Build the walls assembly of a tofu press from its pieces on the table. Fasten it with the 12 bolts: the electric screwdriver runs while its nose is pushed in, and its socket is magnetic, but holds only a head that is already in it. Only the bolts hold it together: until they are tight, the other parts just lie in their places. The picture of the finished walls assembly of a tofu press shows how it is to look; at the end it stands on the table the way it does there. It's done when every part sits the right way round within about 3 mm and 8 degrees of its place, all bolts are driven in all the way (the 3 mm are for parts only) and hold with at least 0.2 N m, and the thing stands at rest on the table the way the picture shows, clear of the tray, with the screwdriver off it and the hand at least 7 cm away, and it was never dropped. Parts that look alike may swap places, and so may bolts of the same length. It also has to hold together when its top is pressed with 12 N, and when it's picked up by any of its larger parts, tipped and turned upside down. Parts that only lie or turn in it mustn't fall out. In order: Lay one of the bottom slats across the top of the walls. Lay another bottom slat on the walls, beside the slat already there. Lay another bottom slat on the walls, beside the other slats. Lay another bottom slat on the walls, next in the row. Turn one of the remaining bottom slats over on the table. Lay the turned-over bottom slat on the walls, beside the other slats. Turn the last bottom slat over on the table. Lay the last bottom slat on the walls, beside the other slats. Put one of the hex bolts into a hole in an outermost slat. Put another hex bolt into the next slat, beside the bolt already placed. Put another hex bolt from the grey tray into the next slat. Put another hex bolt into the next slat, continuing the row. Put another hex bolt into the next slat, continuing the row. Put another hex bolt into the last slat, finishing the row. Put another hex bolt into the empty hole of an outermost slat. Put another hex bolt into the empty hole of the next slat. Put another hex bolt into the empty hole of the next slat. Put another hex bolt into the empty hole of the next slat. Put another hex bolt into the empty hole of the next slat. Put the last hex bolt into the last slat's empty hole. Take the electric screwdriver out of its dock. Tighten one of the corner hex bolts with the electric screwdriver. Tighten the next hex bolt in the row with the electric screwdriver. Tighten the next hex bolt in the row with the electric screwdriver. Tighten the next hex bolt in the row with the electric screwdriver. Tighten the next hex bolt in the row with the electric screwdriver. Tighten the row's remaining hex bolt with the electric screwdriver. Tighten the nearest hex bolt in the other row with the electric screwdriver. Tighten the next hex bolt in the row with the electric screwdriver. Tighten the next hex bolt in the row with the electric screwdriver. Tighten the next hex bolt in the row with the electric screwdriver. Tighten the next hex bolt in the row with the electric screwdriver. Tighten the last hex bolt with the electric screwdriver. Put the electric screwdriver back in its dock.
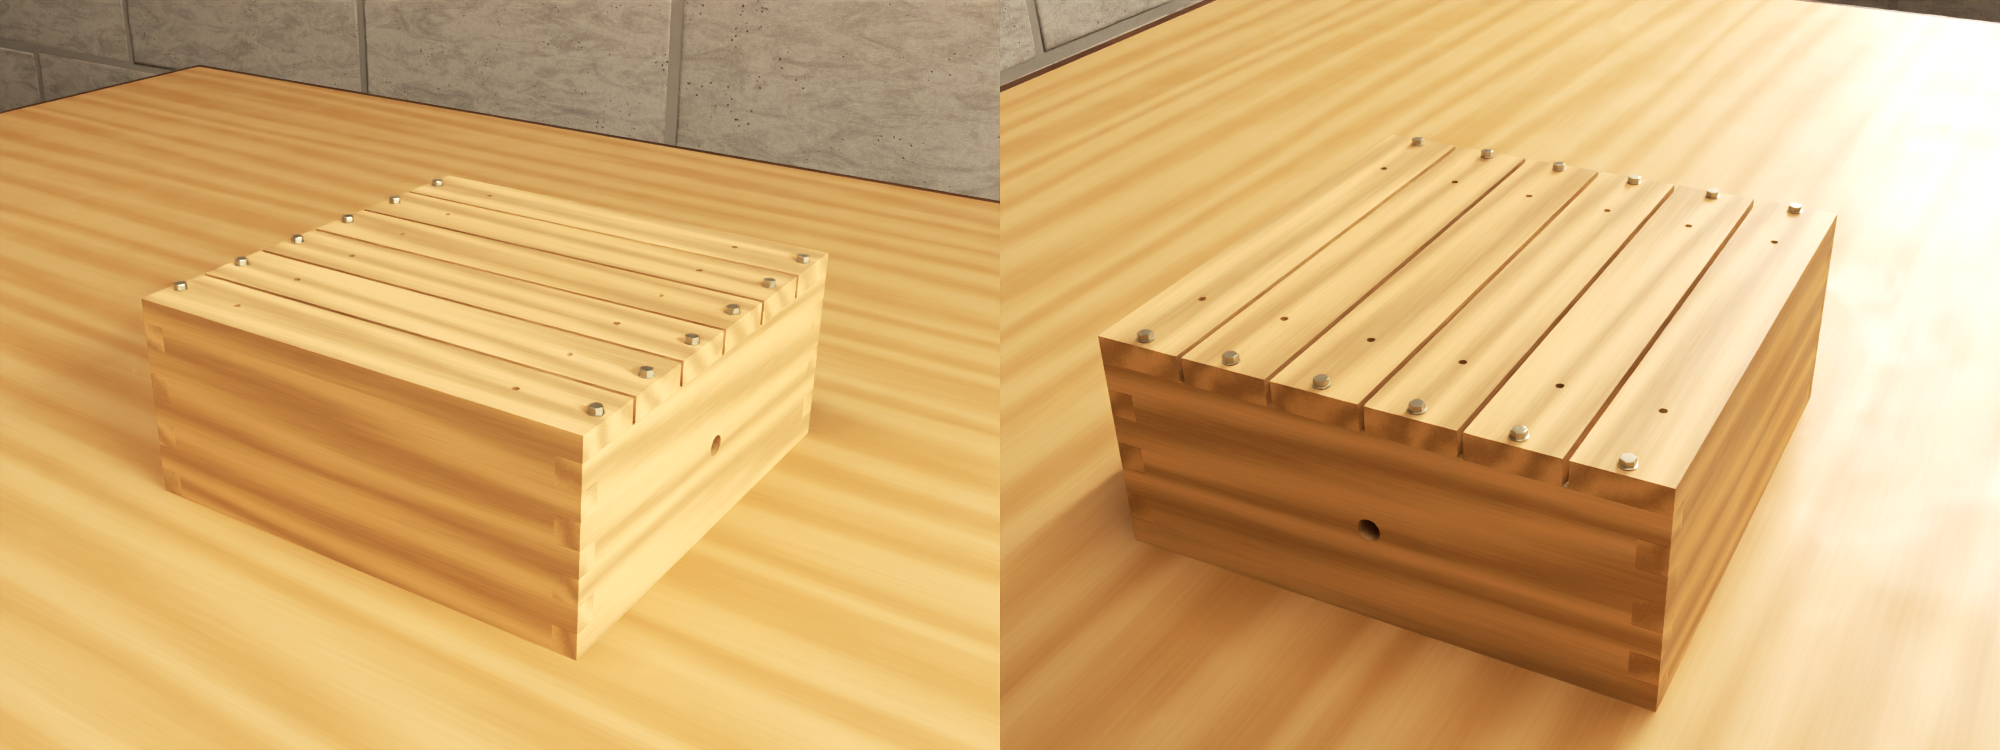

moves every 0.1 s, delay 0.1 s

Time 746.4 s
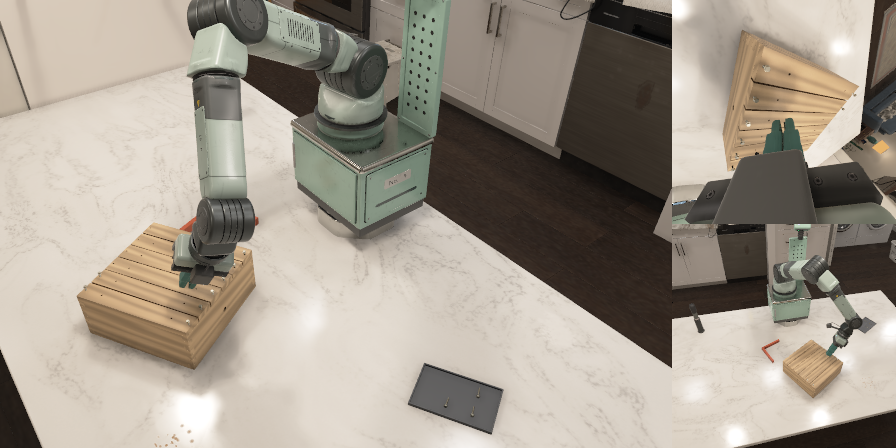C538 R426695454459584535409466476006e453591494

R451503520511498489500
R451504521511498489500e473526512
R453503523510497489500
R458502523508498489500
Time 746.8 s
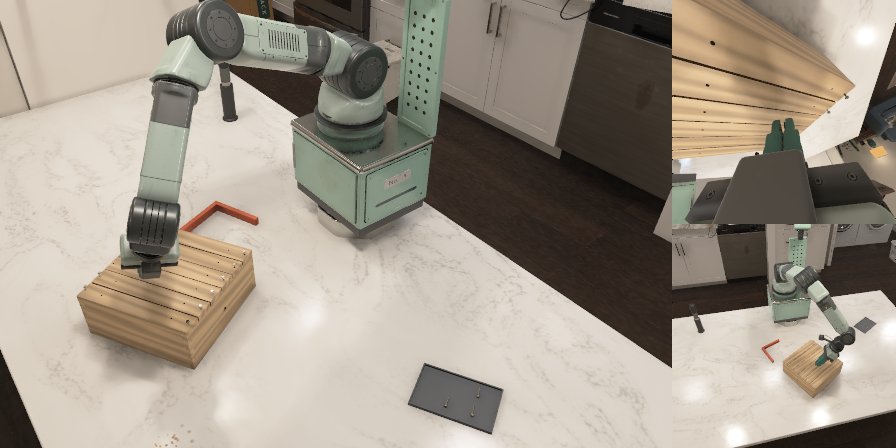C538 R408696462470584546406483470006e445598497

R463502522507498491500
R471503518505499493500
R483505510503499496500
R492507505
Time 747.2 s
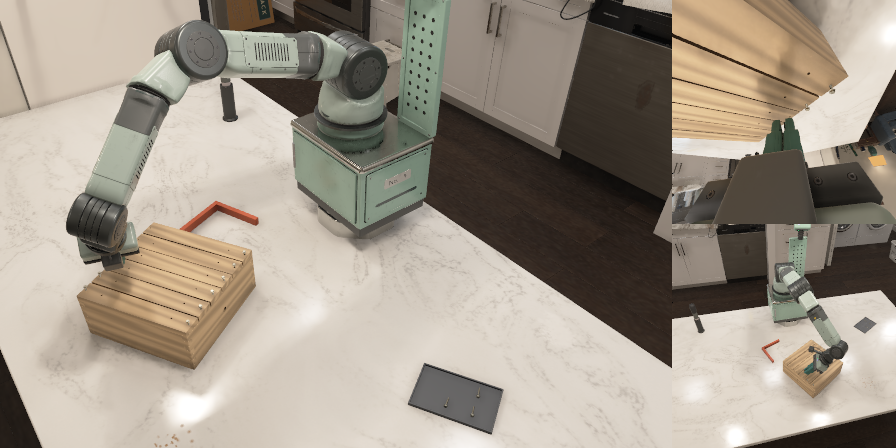C538 R392697472482582554406501467006e437609501

R498505502
R500502500500500499500
hold
R500500500
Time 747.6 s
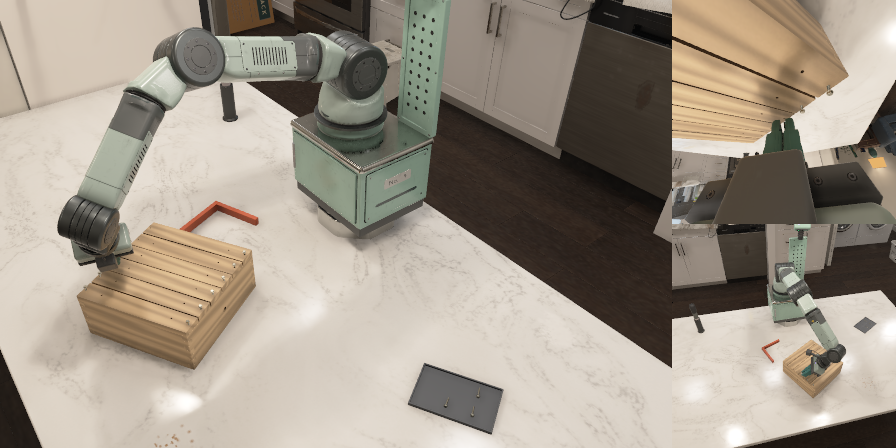C538 R391699473483582555406503466006e437610501

hold
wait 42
R500501500
R499503500
R499503500
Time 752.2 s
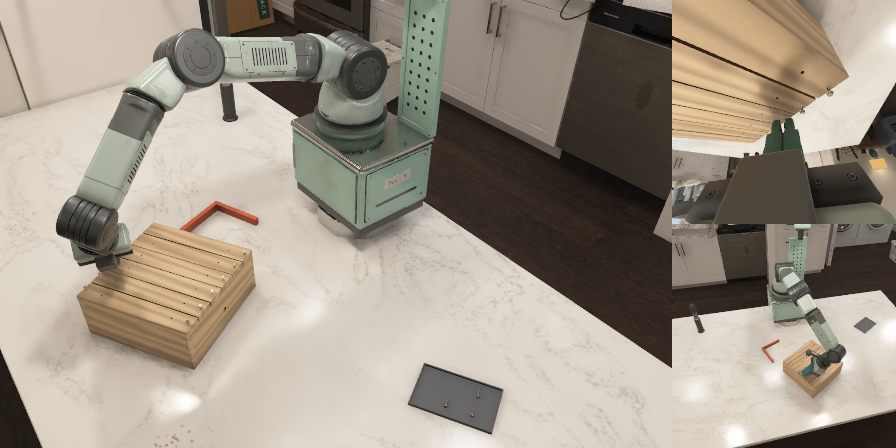C538 R391700473483582555406503466006e437610501

R500503500
R500503500
hold
R500503500
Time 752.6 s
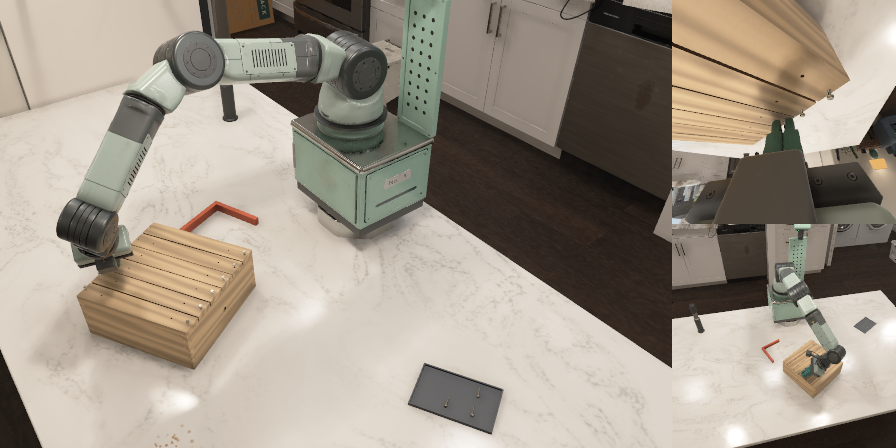C538 R391700473483582555406503466006e437611501

hold
hold
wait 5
Re510493489
hold
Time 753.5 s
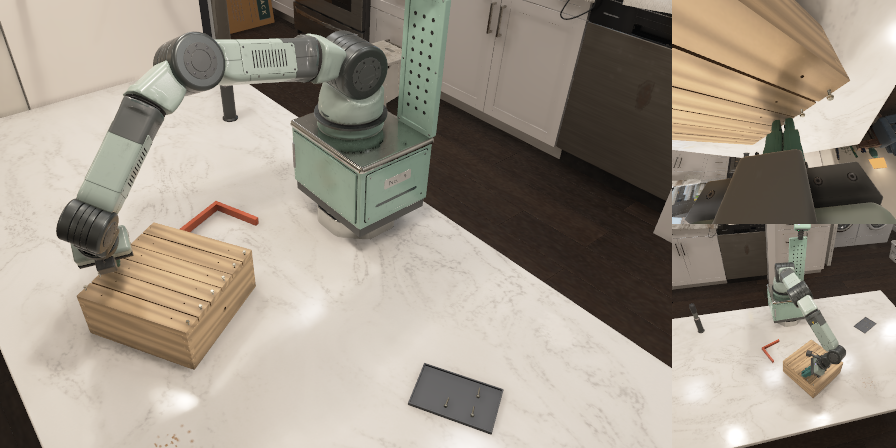C538 R391700473483582555406503466006e438610499

hold
hold
hold
hold
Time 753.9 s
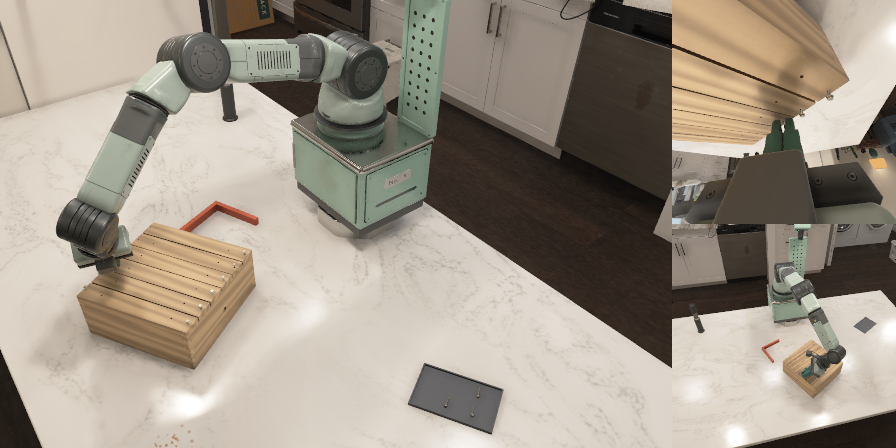C538 R390700473482582555406503466006e439609498

hold
hold
hold
hold
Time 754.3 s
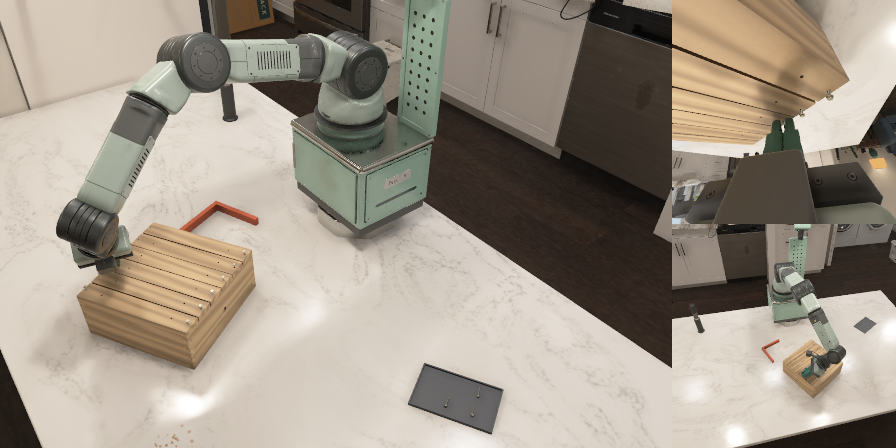C538 R390700473482582555406503466006e439609498

hold
hold
hold
hold
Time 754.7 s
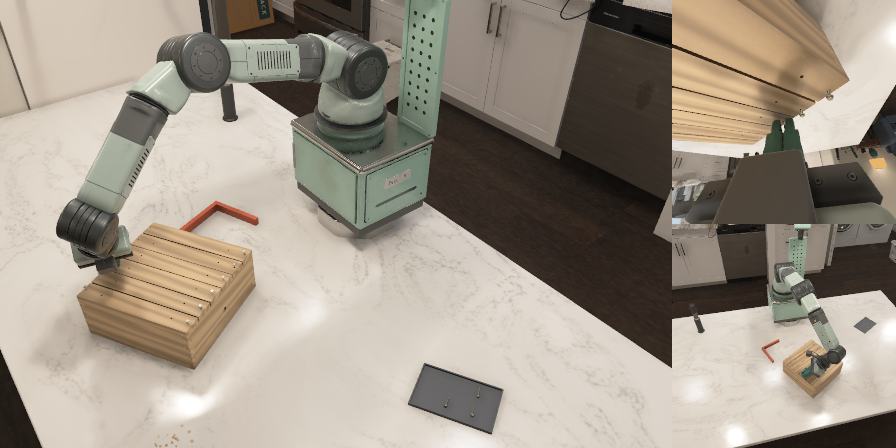C538 R390700473482582555406503466006e439609498

hold
hold
hold
hold
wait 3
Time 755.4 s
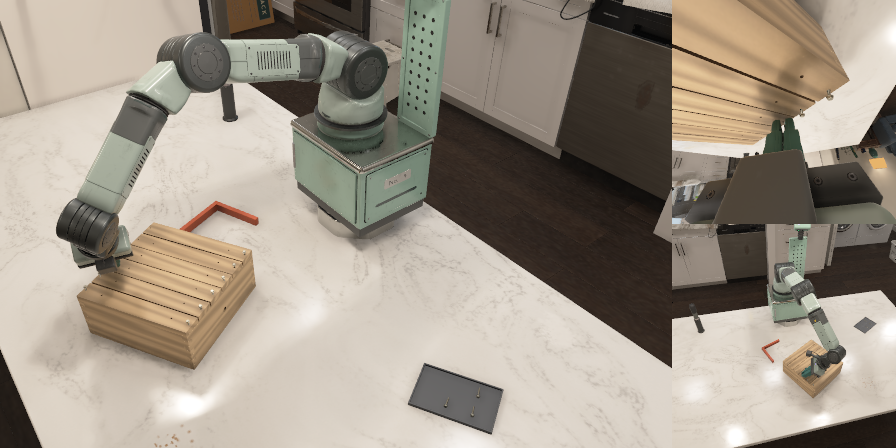C538 R390700473482582555406503466006e439609498

hold
hold
hold
hold
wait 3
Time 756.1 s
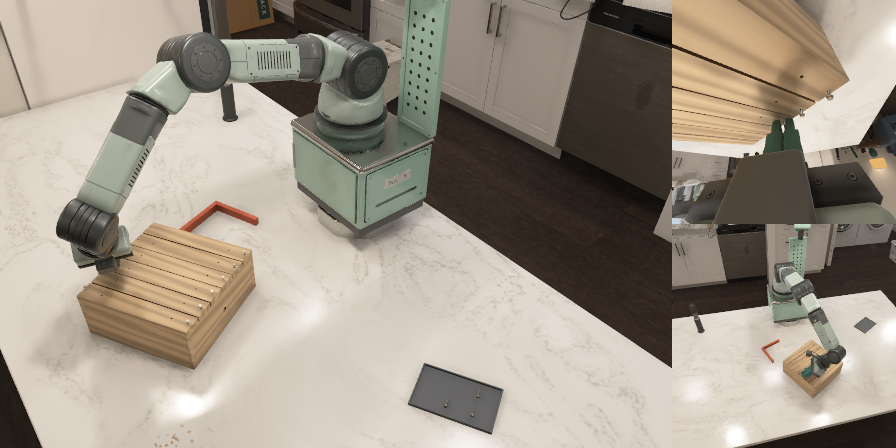C538 R390700473482582555406502466006e439609498

hold
hold
hold
hold
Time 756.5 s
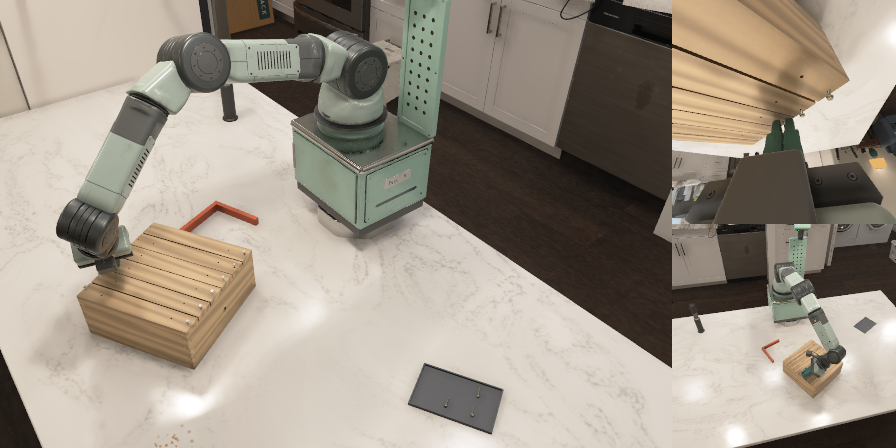C538 R390700473482582555406502466006e439609498

hold
hold
hold
hold
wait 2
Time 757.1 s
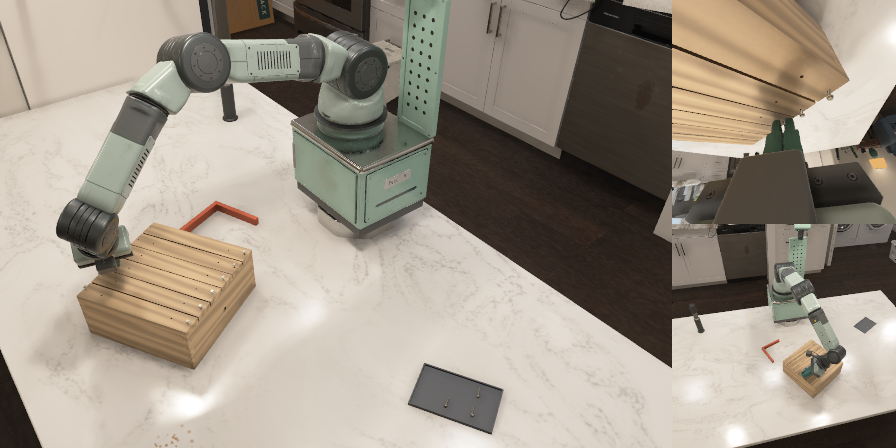C538 R390700473482582555406502466006e439609498

hold
hold
hold
hold
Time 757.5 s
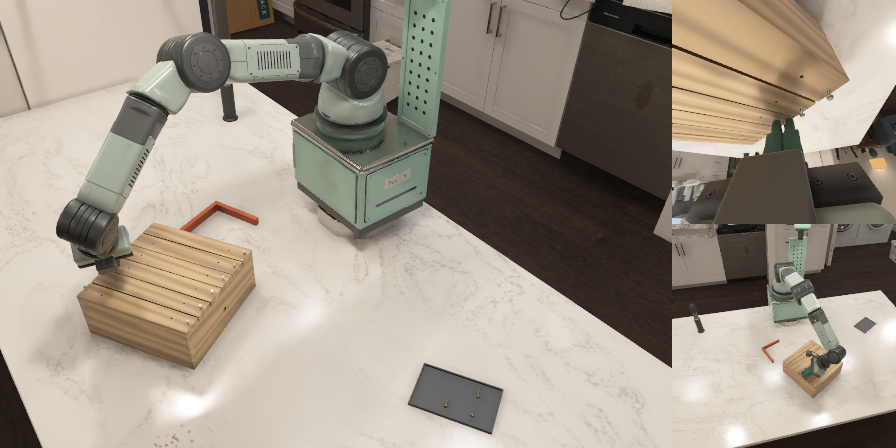C538 R390700473482582555406502466006e439609498

R501502501
R501502502
hold
R501502502
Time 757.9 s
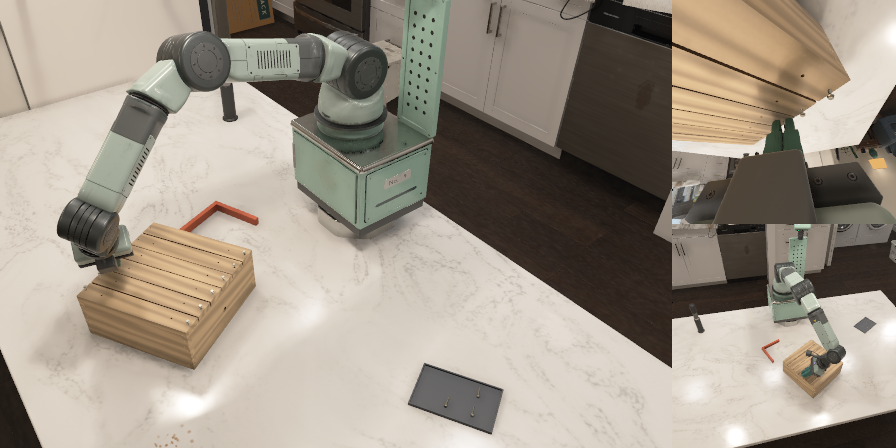C538 R391700473482582555406502466006e439609498

hold
R500502502
hold
hold
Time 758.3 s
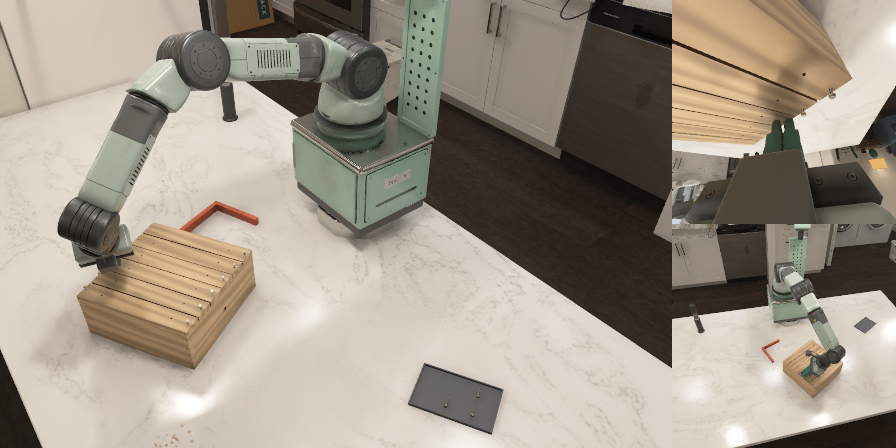C538 R391700473482582555406503466006e439609498

hold
hold
R500501500
hold
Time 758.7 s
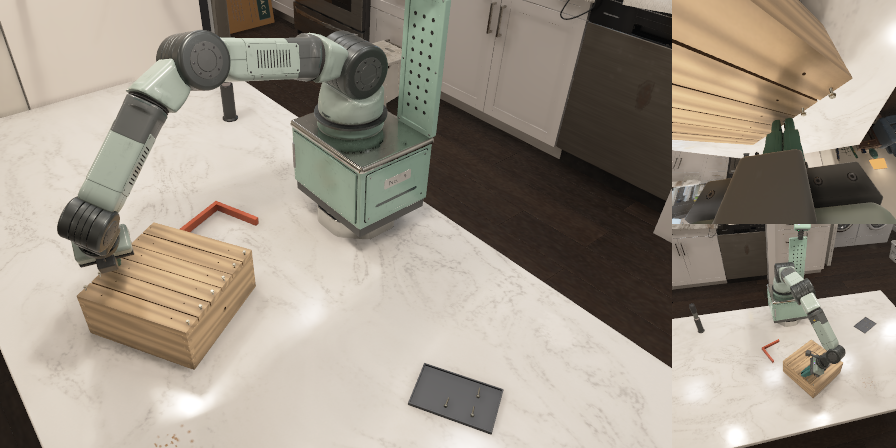C538 R391700473483582555406503466006e439609498

hold
hold
hold
hold
hold
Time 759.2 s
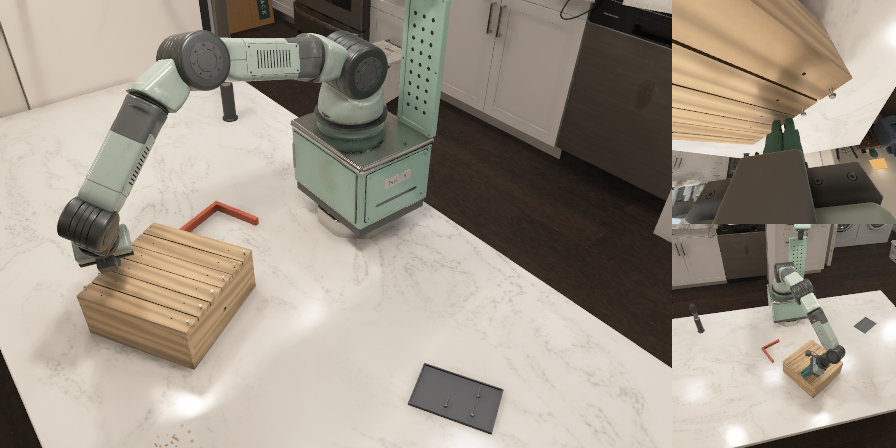C538 R391700473483582555406503466006e439609498

Re511495489
hold
hold
hold
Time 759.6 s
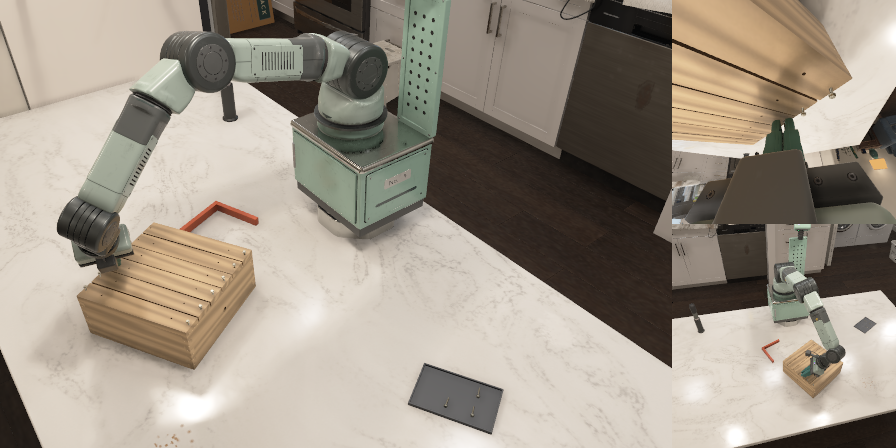C538 R391700473483582555406503466006e442607496

hold
hold
hold
hold
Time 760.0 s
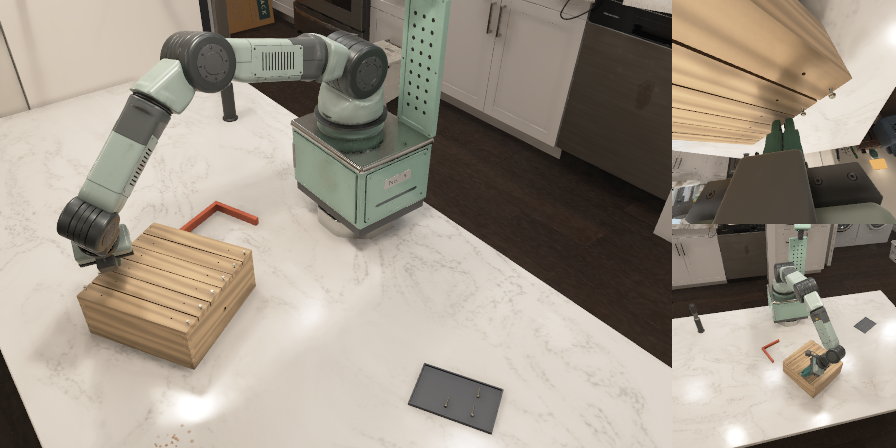C538 R391700473483582555406503466006e442607495

hold
hold
hold
hold
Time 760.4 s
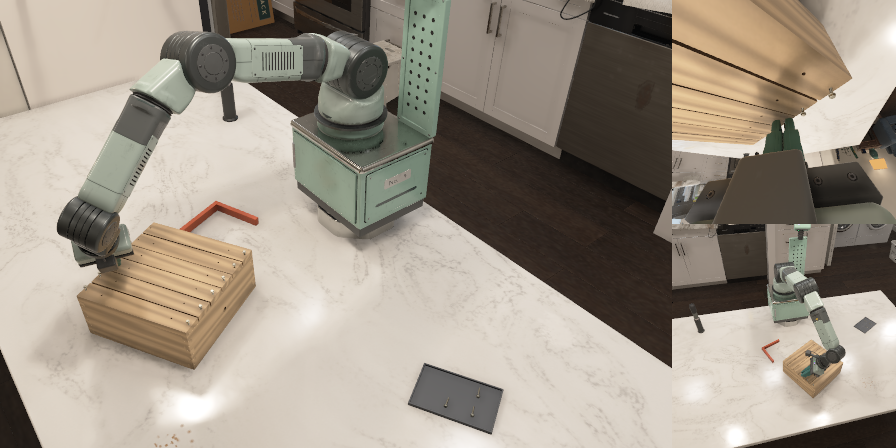C538 R391700473483582555406503466006e442607495

hold
hold
hold
hold
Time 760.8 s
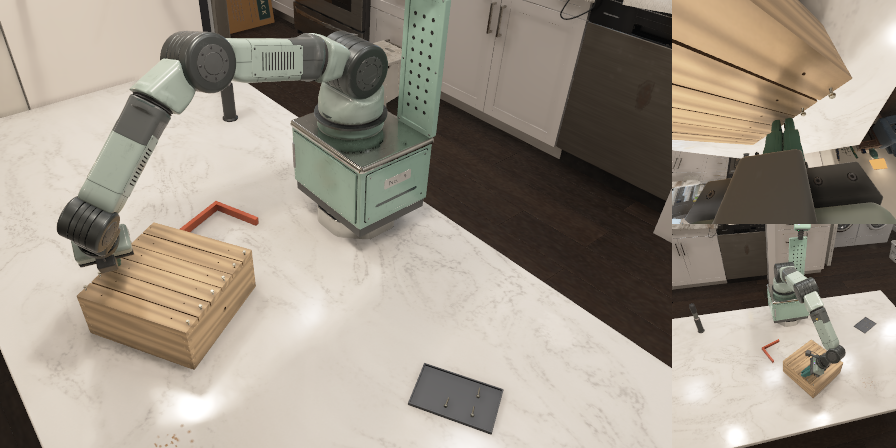C538 R391700473483582555406503466006e442607495

hold
hold
hold
hold
hold
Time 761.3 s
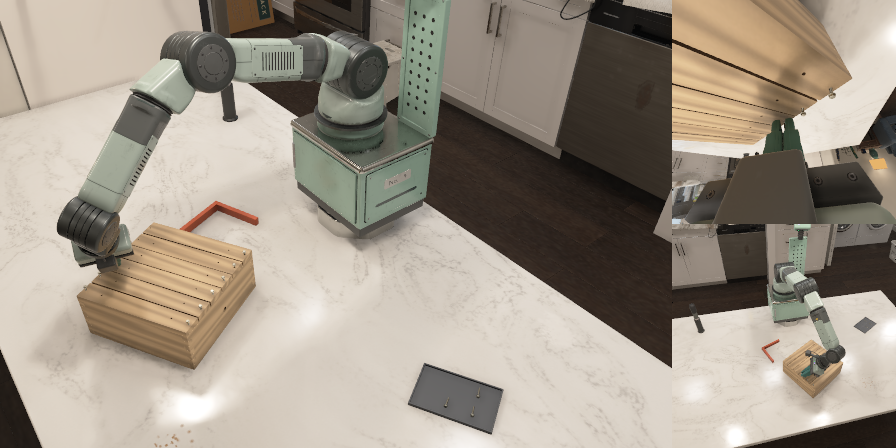C538 R391700473483582555406503466006e442607495

hold
hold
hold
hold
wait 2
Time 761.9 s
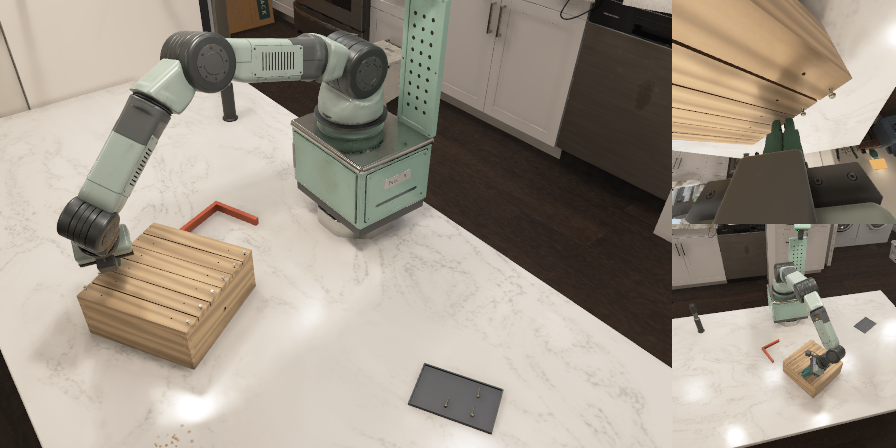C538 R391700473483582555406503466006e442607495

hold
hold
hold
hold
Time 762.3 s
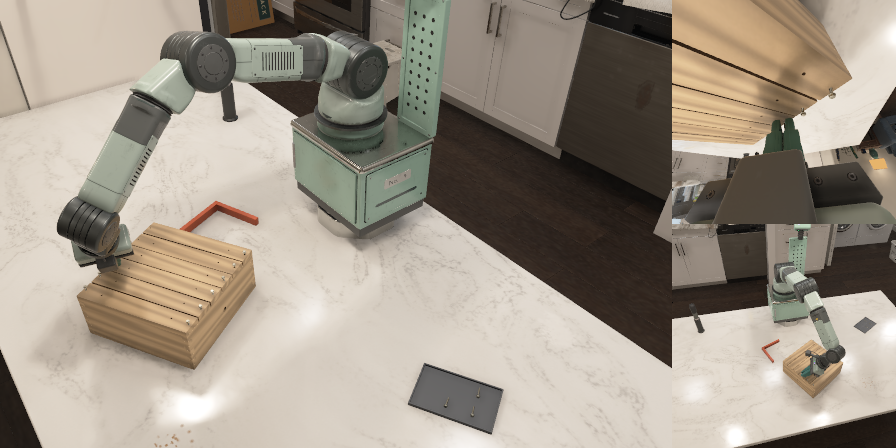C538 R391700473483582555406503466006e442607495

hold
hold
hold
hold
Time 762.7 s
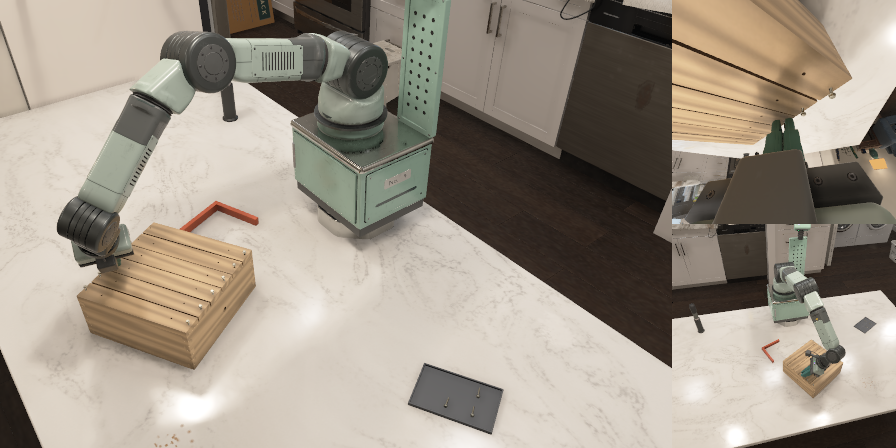C538 R391700473483582555406503466006e442607495

hold
hold
hold
hold
hold
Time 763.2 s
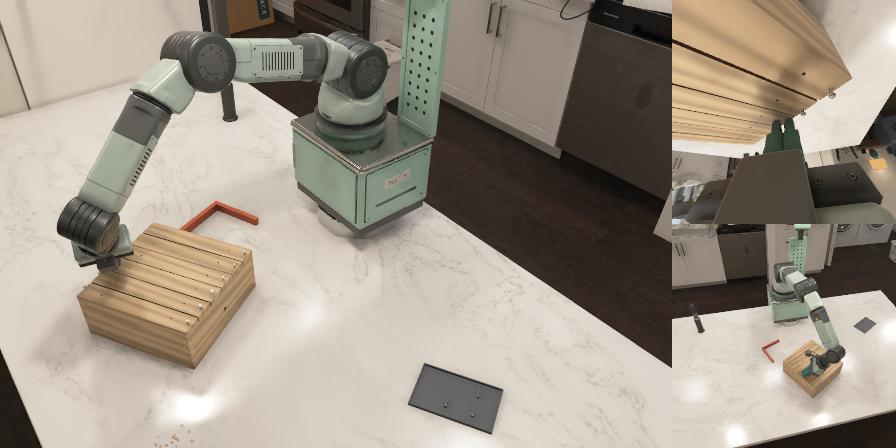C538 R391700473483582555406503466006e442607495

hold
hold
hold
hold
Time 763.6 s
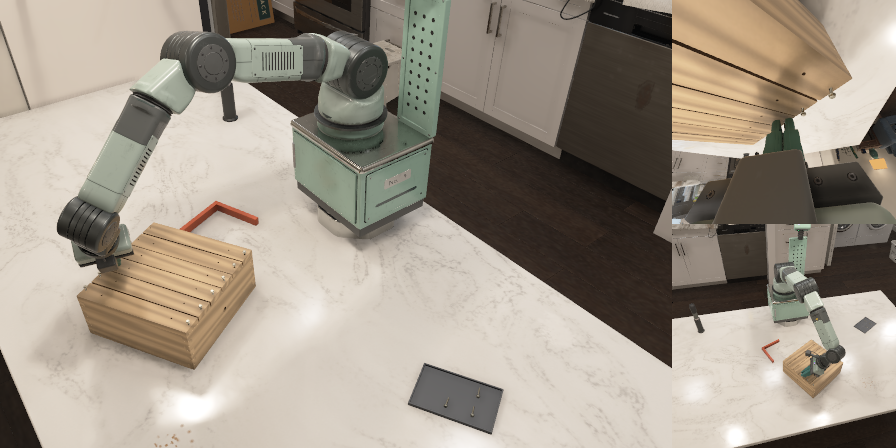C538 R391700473483582555406503466006e442607495

hold
R500502500
hold
R500501500
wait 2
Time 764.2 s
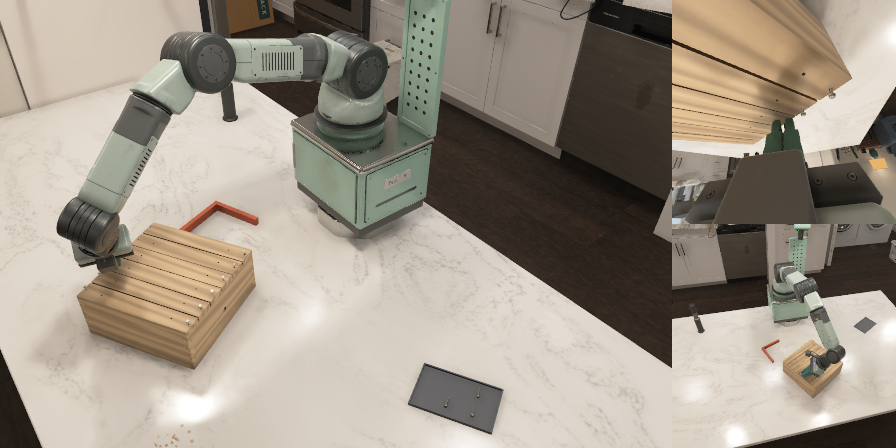C538 R391700473483582555406503466006e442608495

hold
R500502500
hold
R500501500
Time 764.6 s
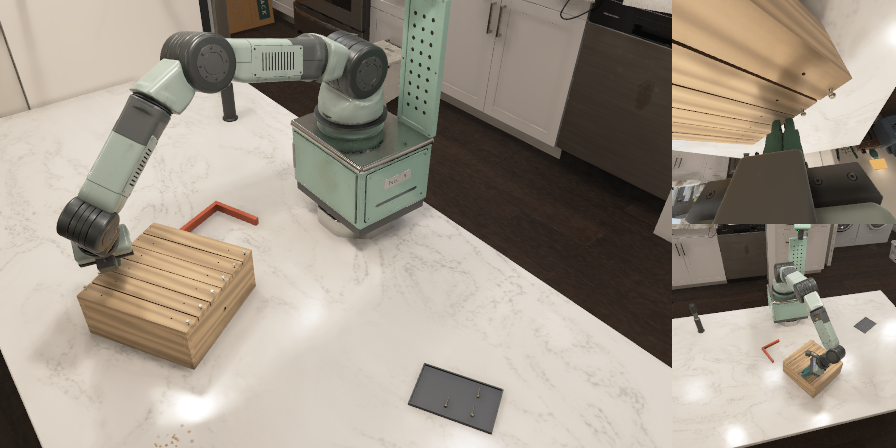C538 R391700473483582555406503466006e442608495

hold
hold
hold
hold
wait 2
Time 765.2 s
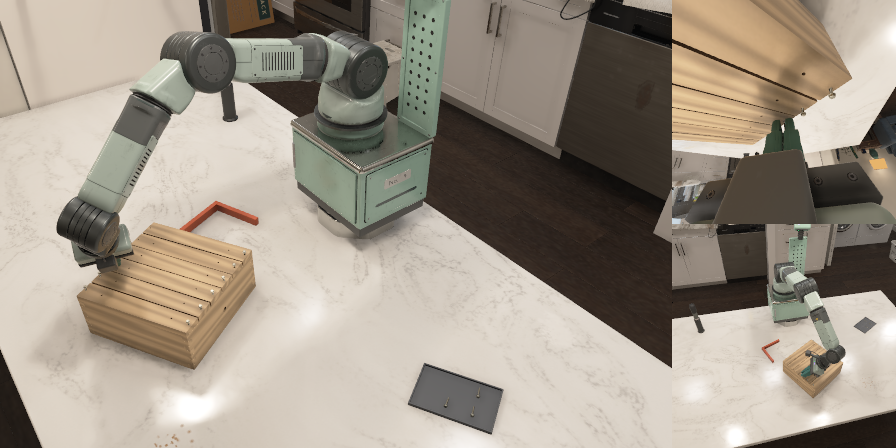C538 R391700473483582555406503466006e442608495

Re509498491
hold
hold
hold
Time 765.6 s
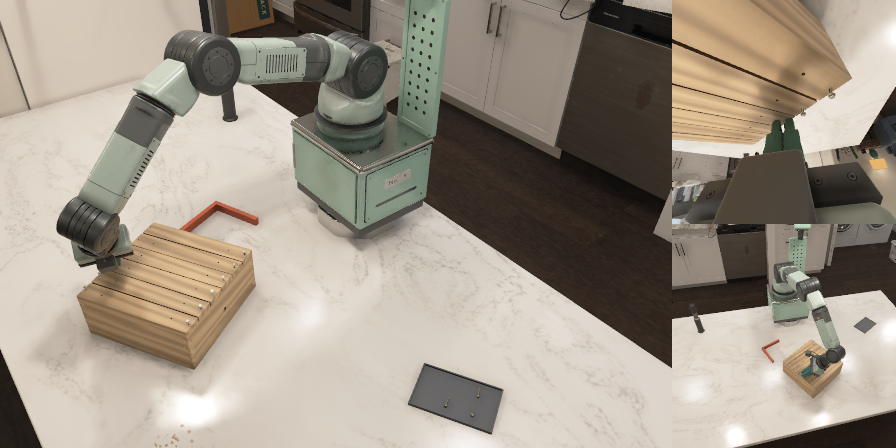C538 R391700473483582555406503466006e444607493

hold
hold
hold
hold
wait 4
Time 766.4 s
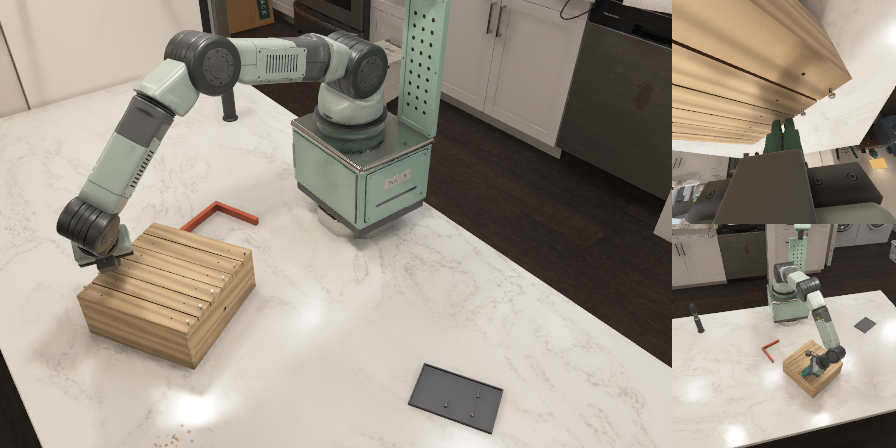C538 R391700473483582555406503466006e444607493

hold
hold
hold
hold
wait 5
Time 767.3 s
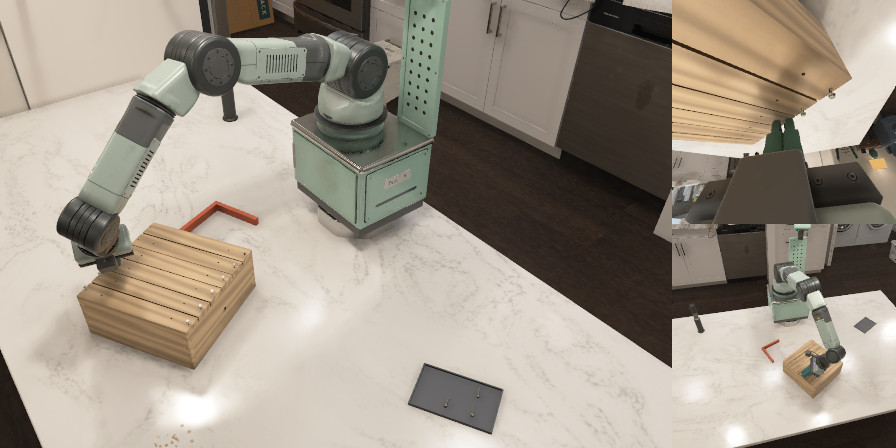C538 R391700473483582555406503466006e444607493

hold
hold
hold
hold
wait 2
